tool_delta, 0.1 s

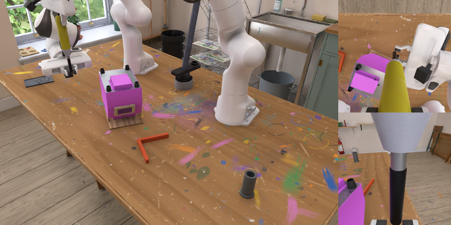R -396 496 1080, 51 15 -85, -86 0 -52, 16. L -394 286 1069, 2 100 1, -69 1 72, 34. Camera 735, 0 54 84, 100 0 0

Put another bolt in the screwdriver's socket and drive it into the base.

R500500500500500500496 L500500500500500500466
